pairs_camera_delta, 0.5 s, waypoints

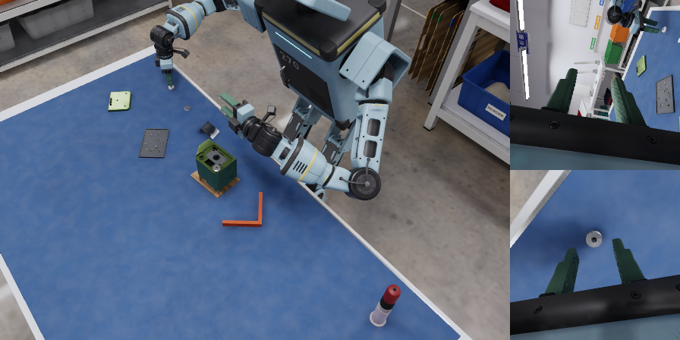R -360 -386 1941, 0 63 78, 15 77 -62, 45. L -95 -211 1450, -63 -61 48, -1 63 78, 45. Base. Camera 1329, 1 -63 -78

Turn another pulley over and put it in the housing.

R: position x=-2 y=+11 z=+16 rotation rx=+0.0 ry=-0.2 rz=+0.2 grip=+8 | L: position x=+0 y=+0 z=+0 | base forward=+0 left=+0 turn_left=+0.0
